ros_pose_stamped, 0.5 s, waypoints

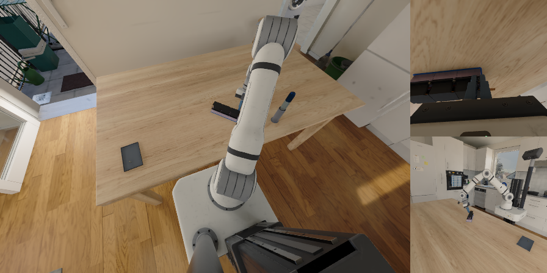R 461 -285 809, -25 28 -93, -76 -65 1, 6. Base. Camera -13 126 1472, 48 -18 -86, -35 -94 0
pose: {position: {x: 0.4608, y: -0.2845, z: 0.8086}, orientation: {x: -0.891, y: 0.412, z: 0.177, w: 0.073}}
gripper: {position: 0.0058}
base: {forward: 0.0000, left: 0.0000, turn_left: 0.000}

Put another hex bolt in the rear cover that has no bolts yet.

pose: {position: {x: 0.4601, y: -0.2842, z: 0.8035}, orientation: {x: -0.891, y: 0.412, z: 0.177, w: 0.073}}
gripper: {position: 0.0050}
base: {forward: 0.0003, left: 0.0000, turn_left: -0.001}
